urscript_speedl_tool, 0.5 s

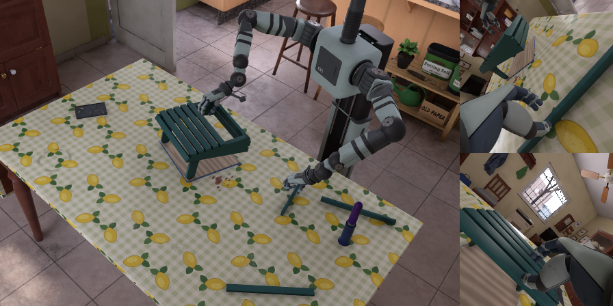R -16 1239 1557, -34 90 -25, -79 -42 -44, 29, tips 13 19 104, 20 60 105, 5 61 105, -8 34 55. L 362 1395 1277, 0 100 1, 88 0 -47, 30, tips 12 -18 104, 20 -60 105, 5 -60 105, -8 -34 55. Base. Camera 1449, 5 69 73, 100 -7 0

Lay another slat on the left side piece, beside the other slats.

speedl(in_tool([0.001, 0.003, -0.007, 0.00, 0.00, 0.00]), a=5) # right
rq_move(161) # right
set_thumb([0.000, 0.000, 0.000]) # right
set_index([0.000, 0.000, 0.000]) # right
set_middle([0.000, 0.000, 0.000]) # right
set_ring([0.000, 0.000, 0.000]) # right
speedl(in_tool([0.001, 0.001, 0.002, 0.00, 0.00, 0.00]), a=5) # left
rq_move(160) # left
set_thumb([0.000, 0.000, 0.000]) # left
set_index([0.000, 0.000, 0.000]) # left
set_middle([0.000, 0.000, 0.000]) # left
set_ring([0.000, 0.000, 0.000]) # left
set_base([0.000, 0.000, 0.000])
